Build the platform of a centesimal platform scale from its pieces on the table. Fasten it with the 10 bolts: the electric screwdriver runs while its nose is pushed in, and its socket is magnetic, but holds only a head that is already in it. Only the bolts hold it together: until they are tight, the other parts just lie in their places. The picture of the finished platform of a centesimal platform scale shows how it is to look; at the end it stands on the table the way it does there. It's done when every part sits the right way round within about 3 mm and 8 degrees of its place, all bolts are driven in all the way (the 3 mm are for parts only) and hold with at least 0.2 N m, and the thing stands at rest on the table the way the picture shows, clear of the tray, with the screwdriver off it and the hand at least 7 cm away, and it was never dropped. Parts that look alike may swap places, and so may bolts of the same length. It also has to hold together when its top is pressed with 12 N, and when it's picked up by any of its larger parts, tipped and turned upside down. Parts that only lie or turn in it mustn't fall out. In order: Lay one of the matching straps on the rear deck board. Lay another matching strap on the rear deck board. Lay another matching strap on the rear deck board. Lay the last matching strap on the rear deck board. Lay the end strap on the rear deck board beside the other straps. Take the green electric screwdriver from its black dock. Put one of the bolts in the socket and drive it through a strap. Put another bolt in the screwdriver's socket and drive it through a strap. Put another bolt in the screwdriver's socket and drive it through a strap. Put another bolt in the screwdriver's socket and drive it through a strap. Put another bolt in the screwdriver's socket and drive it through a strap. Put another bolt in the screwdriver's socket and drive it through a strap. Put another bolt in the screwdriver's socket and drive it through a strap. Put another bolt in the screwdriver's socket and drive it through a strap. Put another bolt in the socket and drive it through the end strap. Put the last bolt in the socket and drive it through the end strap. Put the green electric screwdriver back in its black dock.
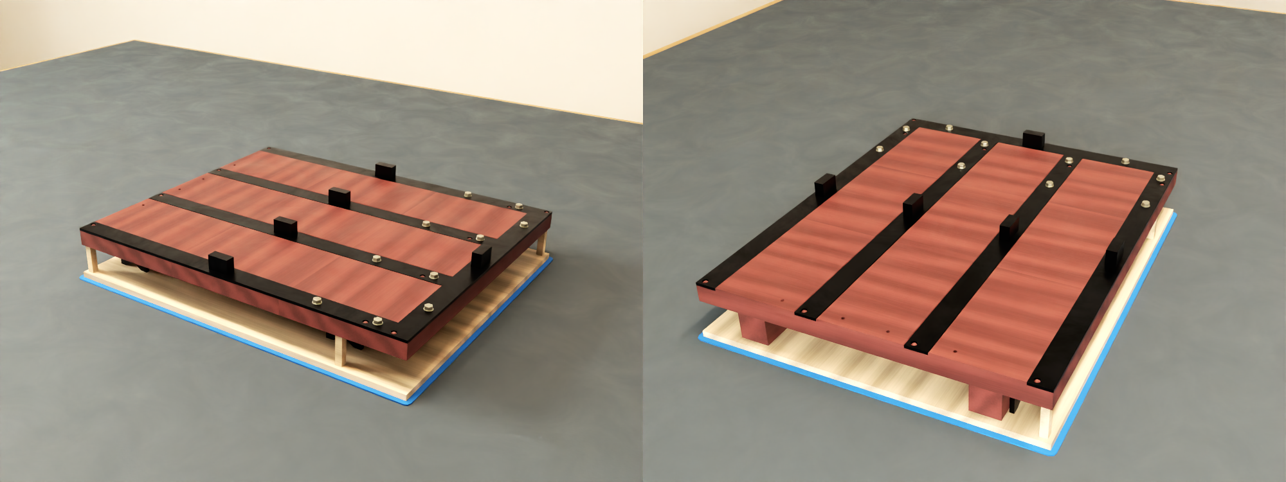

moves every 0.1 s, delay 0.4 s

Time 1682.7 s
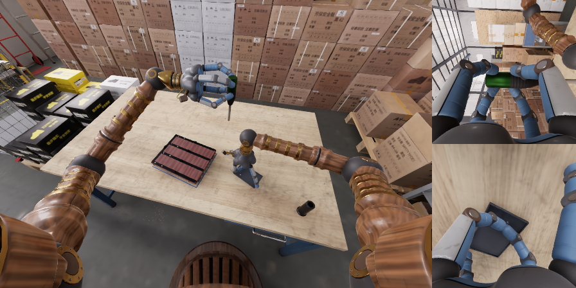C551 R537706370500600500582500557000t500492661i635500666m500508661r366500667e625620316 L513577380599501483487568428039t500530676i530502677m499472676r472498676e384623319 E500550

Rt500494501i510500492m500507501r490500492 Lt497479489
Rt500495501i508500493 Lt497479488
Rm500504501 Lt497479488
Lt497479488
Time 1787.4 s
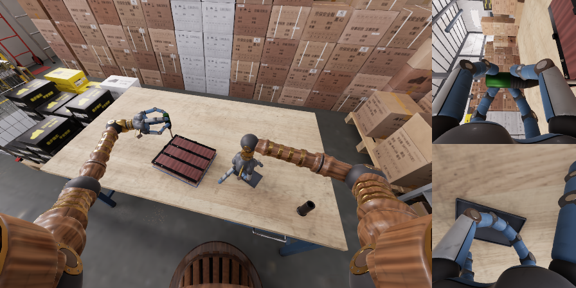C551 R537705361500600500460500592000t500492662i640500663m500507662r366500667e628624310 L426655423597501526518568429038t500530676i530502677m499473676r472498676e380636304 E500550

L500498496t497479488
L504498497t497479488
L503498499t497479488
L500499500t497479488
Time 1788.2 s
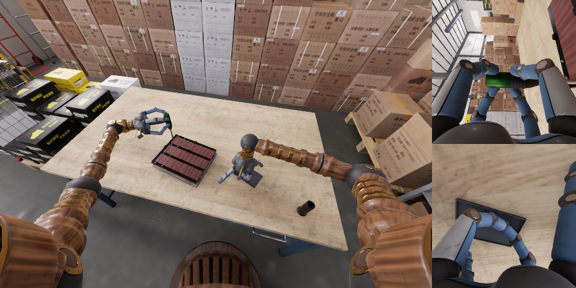C551 R537705361500600500460500592000t500492662i640500663m500507662r366500667e628624311 L427655424597501526518568429038t500530676i530502677m499473676r472498676e380637304 E500550

Lt497479488
Lt497479488
Lt497479488
Lt497479488
Lt497479488
Lt497479488
Lt497479488
Lt497479488
Lt497479488
Lt497479488
Lt497479488
Lt497479489
Lt497479489
Lt497479488
Lt497479488
Lt497479488
Lt497479488
Rm501498499 Lt497479488
Lt497479488
Lt497479488
Lt497479488
Rm500498499 Lt497479488
Lt497479488
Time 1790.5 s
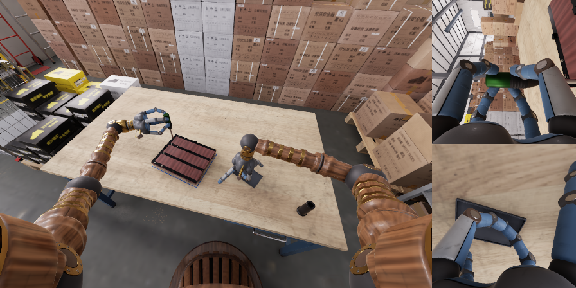C551 R537705361500600500460500592000t500492662i640500663m500507662r366500667e628624310 L426656424597501526518568429038t500530676i530502677m499473676r472498676e380636304 E500550

Lt497479488
Lt497479488
Lt497479488
Lt497479488
Lt497479488
Lt497479488
Lt497479488
Lt497479488
Lt497479488
Lt497479488
Lt497479488
Lt497479488
Lt497479488
Lt497479488
Rm499498498 Lt497479488
Lt497479488
Lt497479488
Lt497479488
Rm500498499 Lt497479488
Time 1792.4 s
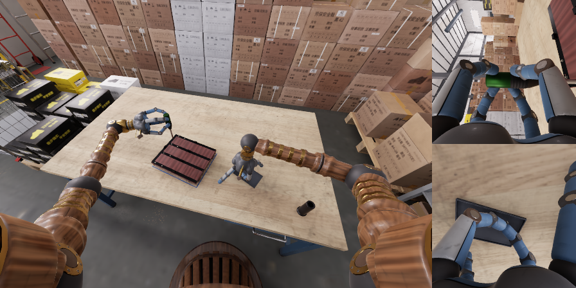C551 R537705361500600500460500592000t500492662i640500663m500507663r366500667e628624310 L426656424597501526518568429038t500530676i530502677m499473676r472498676e380636304 E500550

Lt497479488
Lt497479488
Lt497479488
Lt497479488
Lt497479488
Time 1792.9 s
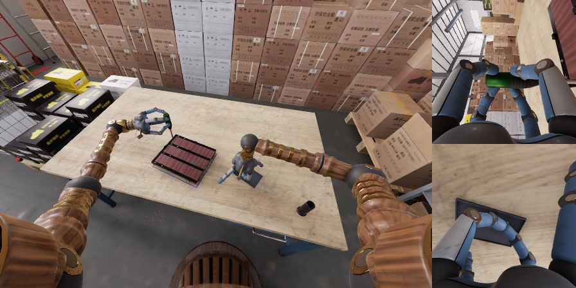C551 R537705361500600500460500592000t500492662i640500663m500507662r366500667e628624310 L426656424597501526518568429038t500530676i530502677m499473676r472498676e380636304 E500550

Lt497479488
Lt497479488
L500499498t497479488
L501502498t497479488
L501503499t497479488
L501503499t497479488
L501503499t497479489
L501503499t497479489
Lt497479489
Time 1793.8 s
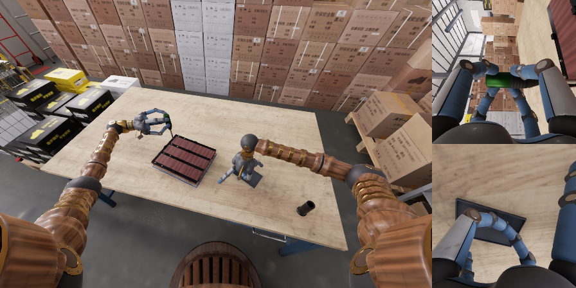C551 R537705361500600500460500592000t500492662i640500663m500507663r366500667e628624311 L427656424597501526518568429038t500530676i530502677m499473676r472498676e380636304 E500550

L501502499t497479489
L501503499t497479489
Lt497479489
L501502498t497479489
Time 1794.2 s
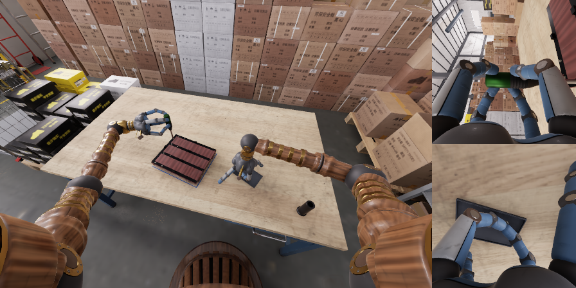C551 R537705362500600500460500592000t500492662i640500663m500507663r366500667e628624311 L426657424597501526518568429038t500530676i530502677m499472677r472497676e381636305 E500550

L501503498t497479488
Lt497479488
Lt497479489
L501503499t497479489
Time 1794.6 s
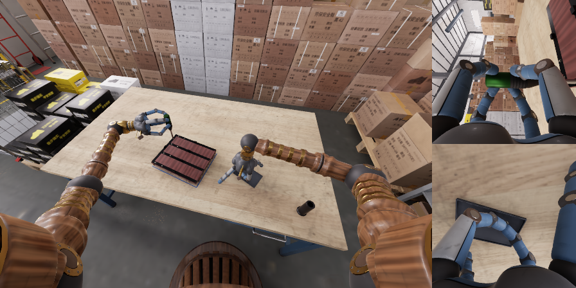C551 R537705362500600500460500592000t500492662i640500663m500507663r366500667e628624311 L426657424597501526518568429038t500530676i530502677m499472677r472497676e381636306 E500550

Lt497479489
L501503499t497479488
Lt497479488
Lt497479489
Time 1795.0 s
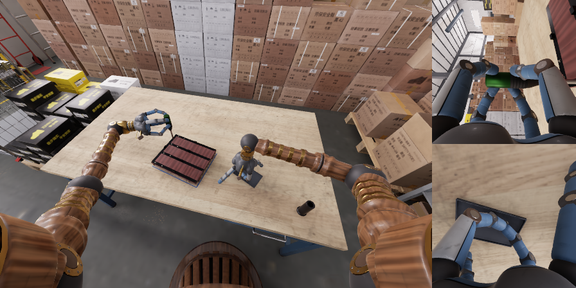C551 R537705362500600500460500592000t500492662i640500663m500507663r366500667e628624311 L426658424597501526519568429038t500530676i530502677m499472677r472497676e381636305 E500550

L501503499t497479489
Lt497479489
L501504498t497479488
Lt497479488
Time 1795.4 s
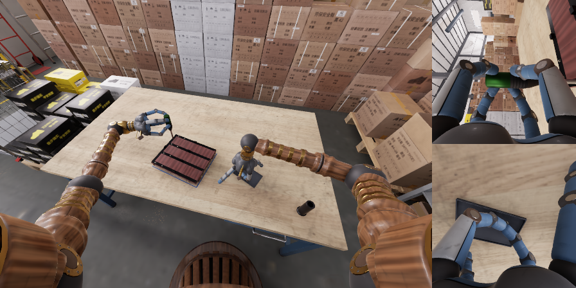C551 R537705362500600500460500592000t500492662i640500663m500507663r366500667e628624311 L426658424597501526519568429038t500530676i530502677m499472677r472497676e381636306 E500550

Lt497479488
Lt497480489
Lt497480489
Lt497480489
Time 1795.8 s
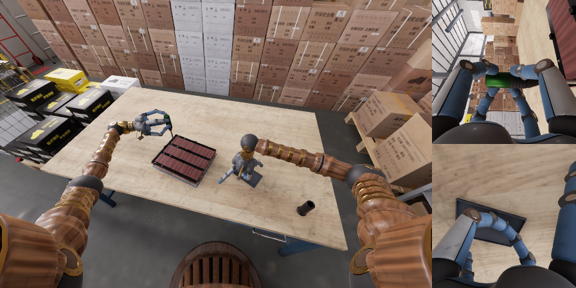C551 R537705362500600500460500592000t500492662i640500663m500507663r366500667e628624311 L426658424597501526519568429038t500530676i530502677m499472677r472497676e381636306 E500550

Lt497480489
Lt497480489
Lt497480489
Lt497480489
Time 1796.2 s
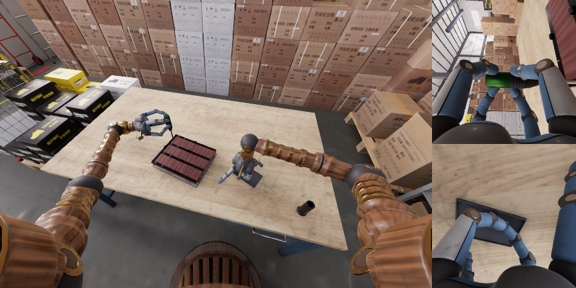C551 R537705362500600500460500592000t500492662i640500663m500507663r366500667e628624311 L426658424597501526519568429038t500530676i530502677m499472677r472497676e381636306 E500550

Lt497479489
Lt497479488
Lt497479488i469480480
L501502499t497479488
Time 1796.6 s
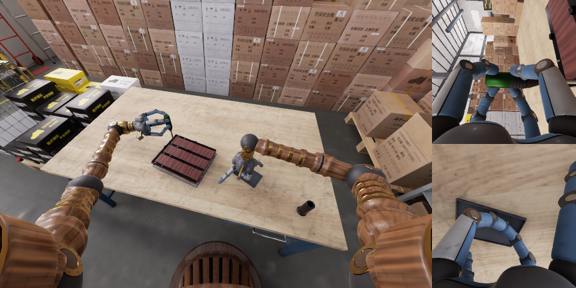C551 R537705362500600500460500592000t500492662i640500663m500507663r366500667e628624311 L426658424597501526519568429038t500530676i530502677m499472677r472497676e381636306 E500550

Lt497479488
Lt497479488
Lt497479488
Lt497479488
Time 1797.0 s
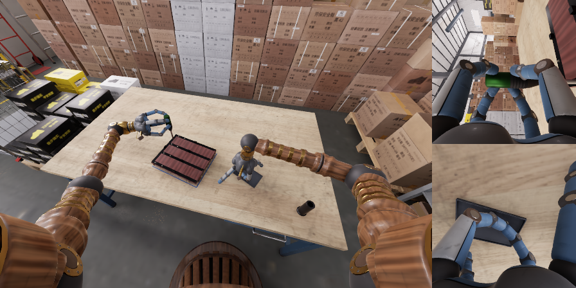C551 R537705362500600500460500592000t500492662i640500663m500507663r366500667e628624311 L426658424597501526519568429038t500530676i530502677m499472676r473497676e381637305 E500550

Lt497479488
Lt497479488
Lt497479488
Lt497479488
Lt497479488
Lt497479488
Lt497479488
Lt497479488
Lt497479488
Lt497479488
Lt497479488
Lt497479488
Lt497479488
Lt497479488
Lt497479488
Lt497479488
Lt497479488
Lt497479488
Lt497479488
Lt497479488
Lt497479488
Lt497479488
Lt497479488i469480480
Lt497479488
Lt497479488
Lt497479488
Lt497479488
Lt497479488
Lt497479488
Lt497479488
Lt497479488
Lt497479488
Lt497479488
Lt497479488
Lt497479488
Lt497479488
Lt497479488
Lt497479488
Lt497479488
Lt497479488
Lt497479488
Lt497479488
Lt497479488
Lt497479488
Lt497479488
Lt497479488
Lt497479488
Lt497479488
Lt497479488
Lt497479488
Lt497479488r528520482
Lt497479488
Lt497479488
Lt497479488
Lt497479488
Lt497479488
Lt497479488
Lt497479488
Rm500498498 Lt497479488
Lt497479488
Lt497479488
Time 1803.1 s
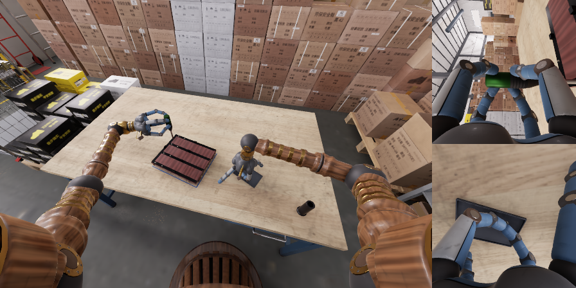C551 R537705362500600500460500592000t500492662i640500663m500507663r366500667e628624311 L426658424597501526519568429038t500530676i530502677m499472676r473497676e381636306 E500550

Lt497479488
Lt497479488
Lt497479488
Lt497479488
Lt497479488
Lt497479488
R500499500 L501501499t497479488
R500494500 L501493498t497479488
R501488499e502493504 L502482497t497479488e493497496
R501480500501501502500 L510471495t497479488
R501472501502502505500 L518464491501502500500t497479488
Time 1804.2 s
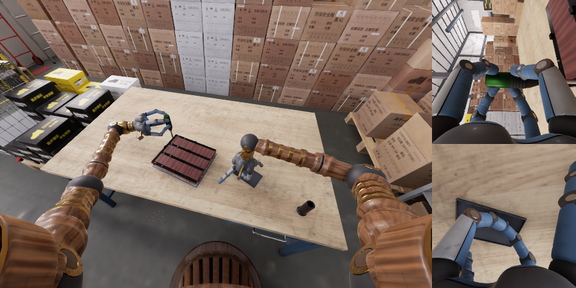C551 R537705362500600500460500592000t500492662i640500663m500507662r366500667e628624311 L426658424597501526519568429038t500530676i530502677m499472676r473497676e381636306 E500550

R503470502503504508500 L529467486501504500500t497479488
R505473503503505511500 L536470486500504500500t497479488e500503496
R504479503503505513500 L539473484500505500500t497479488
R503483503504505514500e516508473 L538473484500505499500t497479488
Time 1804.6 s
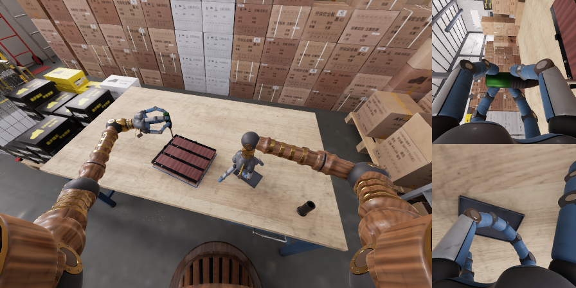C551 R537700361499600501461499592000t500492662i640500663m500507662r366500667e630621310 L428652423597501526518568429038t500530676i530502677m499473676r472497676e379637302 E500550

R502485502503506514500 L539472484500505499500t497479488
R503486503503506513500 L540472484501505499500t497479488e503500503
R502487503503505513500 L540472484501504499500t497479488
R502488502503505514500 L539472484500504500500t497479488
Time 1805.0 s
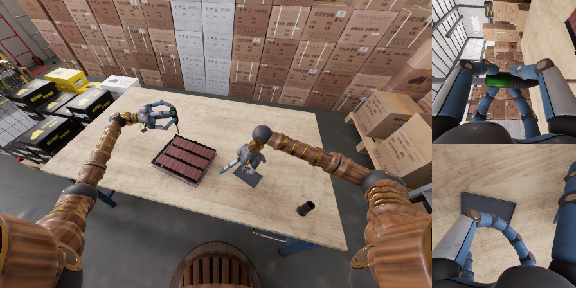C551 R538688364484599506468489594000t500492662i640500663m500507662r366500667e636622302 L442639417598502520513568428038t500530676i530502677m499473676r472498676e378640298 E500550

R503488502503505514500 L540473483500505500500t497479488
R502488503502505514500 L540472484500505499500t497479488e505495511
R502488503502505514500 L539472484500505499500t497479488
R502489503502505514500 L539473484501505499500t497479488
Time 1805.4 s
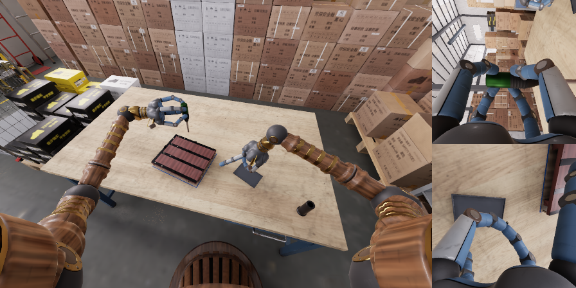C551 R538681366463592513481479596000t500492662i640500663m500507662r366500667e642629286 L462625410599501513508568427038t500530676i530502677m499473676r472498676e380641298 E500550

R502489503501505514500 L538474483501504499500t497479488e506494513
R502488504501504514500 L537474482500504500500t497479488
R502488503501504514500 L536474483500504500500t497479488
R501488502501504514500 L538475484500505499500t497479488
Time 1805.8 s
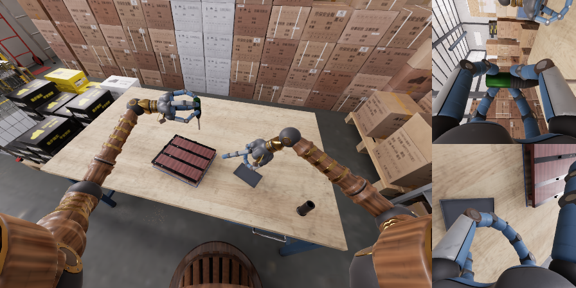C551 R538676367447583519492474596000t500492662i640500663m500507662r366500667e643634277 L478615404600502506503568427038t500530676i530502677m499473676r472498676e381639302 E500550

R502488503501504514500e491514483 L538475484500505499500t497479488e510489519
R502488503501503514500 L538473485500504500500t497479488
R502489503501503514500 L537472484500504500500t497479488
R502489503500503514500 L536472483501504499500t497479488e513486520
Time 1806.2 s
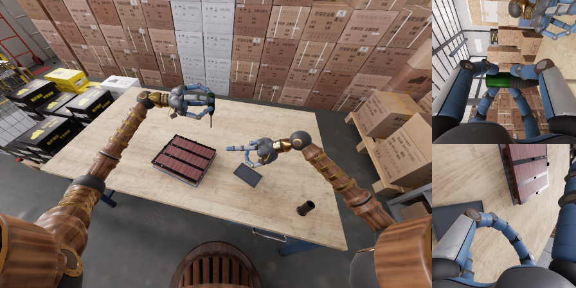C551 R538671370432570524505472596000t500492662i640500663m500507662r366500667e640642266 L495603397600502499498568427038t500530676i530502677m499473676r472497676e383636307 E500550

R501488504500503514500 L535474484501504499500t497479488
R501488504500503514500 L534475486500504499500t497479488
R500488503500502515500 L530478487500504499500t497479488e515487518
R500488503500502515500 L524481488500503500500t497479488
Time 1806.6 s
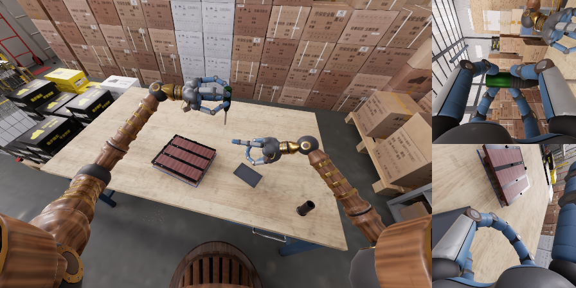C551 R539665371421554528516473595000t500492662i640500663m500507662r366500667e635648258 L512592390600502492493568427038t500530676i530502677m499473676r472497676e387631316 E500550

R500489503500502514500 L518485490500502500500t497479488
R501488503499502514500 L513488492t497479488
R500488503499501515500 L507493495500501499500t497479488
R500489504500501515500e482512502 Lt497479488
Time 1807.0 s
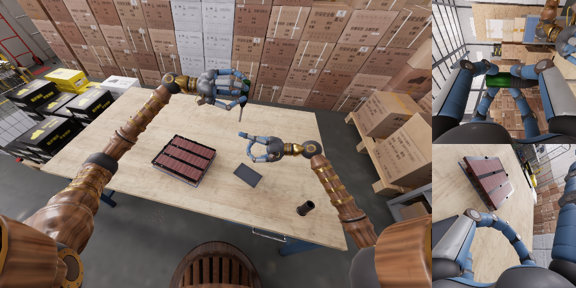C551 R539659374411533532526479594000t500493662i640500663m500507662r366500667e626657252 L529581384599502485488568428038t500530676i530502677m499473676r472497676e394623326 E500550

R500490504500500514500 Lt497479488
R500490504500500514500 Lt497479487
R499490503499500514500 Lt497479487
R499490503499500512500 Lt497479488
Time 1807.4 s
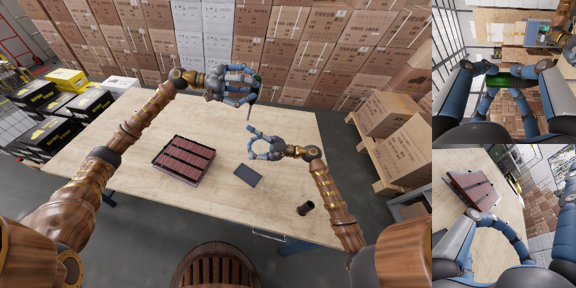C551 R540654376407515533531486594000t500493662i640500663m500507662r366500667e619662250 L534577381599502483486568428038t500530676i530502677m499473676r472498676e396621328 E500550

R500491502500500510500 Lt497479488
R500494500500500508500 Lt497479488r529520481
R499495500500500506500 Lt497479488
R499496501500500505500 Lt497479488
